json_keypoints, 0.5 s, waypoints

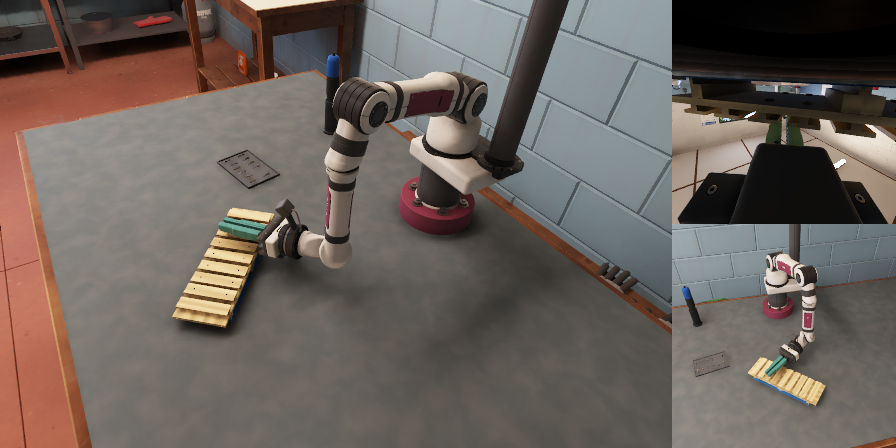R 461 -128 55, 56 -82 -13, 83 56 4, 6. Camera 667 580 685, -42 -63 -66, -85 53 4
{"arm": {"points": [394.3, -30.0, 70.7, 450.6, -135.6, 54.9, 472.2, -121.0, 56.0]}}

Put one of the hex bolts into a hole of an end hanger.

{"arm": {"points": [393.8, -29.9, 68.1, 452.5, -133.9, 52.3, 469.4, -122.5, 53.2]}}
